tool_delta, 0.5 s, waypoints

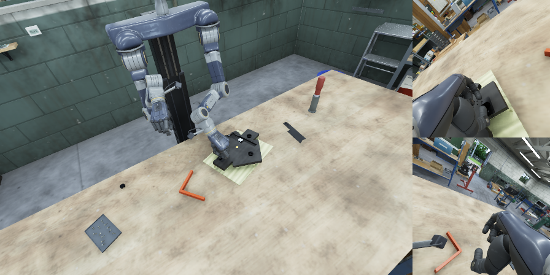R -221 552 634, 16 95 -27, 8 -29 -95, 20, tips 17 22 106, 17 71 108, 6 43 74, -10 40 66, -22 39 59. L -16 759 656, 5 100 -4, -74 6 67, 6, tips 18 -31 107, 18 -61 108, 7 -43 68, -10 -41 60, -22 -41 54. Base. Camera 829, -8 68 73, 99 12 0

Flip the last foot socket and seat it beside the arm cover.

R500500500500501500500t500500500i500500500m500500500r500500500l500500500 L500497468500500500499t500500500i500500500m500500505r500500504l500501503 B500500500
